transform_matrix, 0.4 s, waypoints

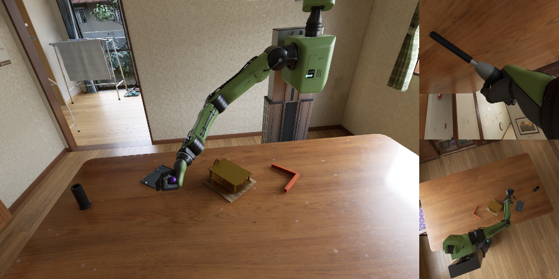R 488 -735 900, 45 -89 11, 61 22 -76, 0, tips 35 63 103, 20 37 69, 5 36 68, -10 32 63. Base. Camera 1108 -551 1440, -86 4 -51, 8 99 -6
matrix: -0.648 0.613 0.451 0.488 -0.408 0.220 -0.886 -0.735 -0.643 -0.758 0.108 0.900; gripper: 0.000; thumb: 0.035 0.063 0.103; index: 0.020 0.037 0.069; middle: 0.005 0.036 0.068; ring: -0.010 0.032 0.063
base: 0.000 0.000 0.000

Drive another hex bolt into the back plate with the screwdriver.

matrix: -0.562 0.484 0.671 0.478 -0.642 0.255 -0.723 -0.718 -0.521 -0.837 0.168 0.890; thumb: 0.034 0.066 0.102; index: 0.021 0.046 0.056; middle: 0.005 0.047 0.059; ring: -0.011 0.044 0.053
